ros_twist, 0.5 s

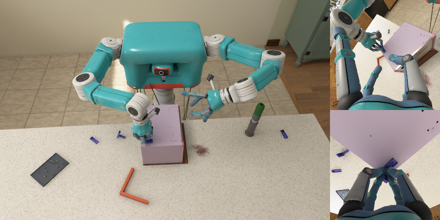R 535 -96 186, 1 3 -100, 100 -1 1, 8, tips 0 -10 123, 6 0 123, 0 11 122, -9 0 123. L 498 104 332, -9 -84 -54, -99 10 0, 26, tips 0 20 123, 93 0 111, 0 -19 123, -91 0 113. Base. Camera 1151 -21 1088, -65 2 -76, 3 100 -1

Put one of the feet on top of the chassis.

right_twist: {linear: {x: 0.000, y: 0.000, z: 0.000}, angular: {x: 0.00, y: 0.00, z: 0.00}}
right_gripper: {position: 0.018}
right_thumb: {thumb_x: 0.000, thumb_y: -0.011, thumb_z: 0.001}
right_index: {index_x: 0.023, index_y: 0.000, index_z: -0.001}
right_middle: {middle_x: 0.000, middle_y: 0.008, middle_z: 0.000}
right_ring: {ring_x: -0.011, ring_y: 0.000, ring_z: 0.000}
left_twist: {linear: {x: 0.000, y: 0.000, z: 0.000}, angular: {x: 0.00, y: 0.00, z: 0.00}}
left_gripper: {position: 0.026}
left_thumb: {thumb_x: 0.000, thumb_y: 0.000, thumb_z: 0.000}
left_index: {index_x: 0.000, index_y: 0.000, index_z: 0.000}
left_middle: {middle_x: 0.000, middle_y: 0.000, middle_z: 0.000}
left_ring: {ring_x: 0.000, ring_y: 0.000, ring_z: 0.000}
cmd_vel: {linear: {x: 0.000, y: 0.000}, angular: {z: 0.000}}
